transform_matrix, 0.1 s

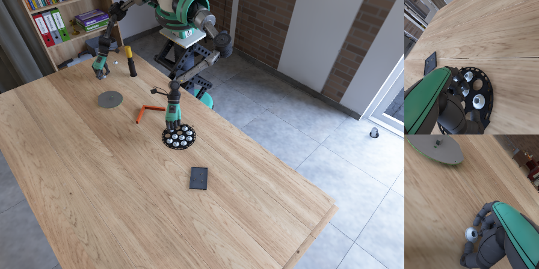R 542 -123 756, 0 0 -100, 92 38 0, 19, tips 16 23 106, 17 71 107, 6 43 71, -10 40 64, -22 39 58. L 508 540 785, 0 0 -100, -71 -70 0, 27, tips 17 -18 107, 16 -76 107, 6 -44 74, -10 -41 66, -21 -39 60. Base. Camera 1014 1315 1774, -45 -48 -75, -74 67 1
right matrix: -0.382 0.924 -0.001 0.542 0.924 0.382 -0.001 -0.123 -0.001 -0.001 -1.000 0.756; gripper: 0.019; thumb: 0.016 0.023 0.106; index: 0.017 0.071 0.107; middle: 0.006 0.043 0.071; ring: -0.010 0.040 0.064; little: -0.022 0.039 0.058
left matrix: 0.704 -0.710 0.004 0.508 -0.710 -0.704 0.000 0.540 0.003 -0.003 -1.000 0.785; gripper: 0.027; thumb: 0.017 -0.018 0.107; index: 0.016 -0.076 0.107; middle: 0.006 -0.044 0.074; ring: -0.010 -0.041 0.066; little: -0.021 -0.039 0.060
base: 0.000 0.000 0.000

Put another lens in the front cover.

right gripper: 0.017; thumb: 0.016 0.025 0.106; index: 0.017 0.070 0.107; middle: 0.006 0.043 0.069; ring: -0.010 0.040 0.061; little: -0.020 0.040 0.055
left little: -0.021 -0.039 0.059
